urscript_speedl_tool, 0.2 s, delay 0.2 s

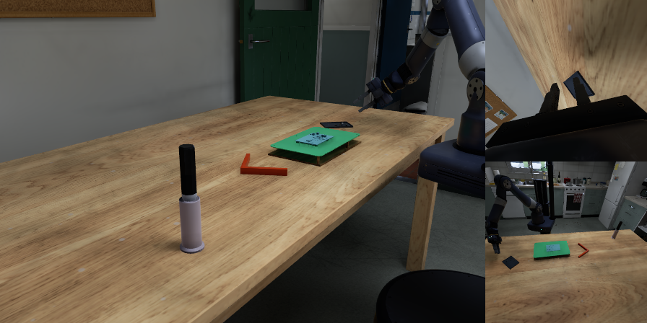R 472 341 1681, -73 62 30, 55 78 -28, 30. Base. Camera 417, 0 33 95, 100 1 0

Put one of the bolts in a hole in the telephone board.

speedl(in_tool([-0.025, -0.011, 0.026, 0.20, 0.21, 1.28]), a=5)
rq_move(186)
set_base([0.000, 0.000, 0.00])
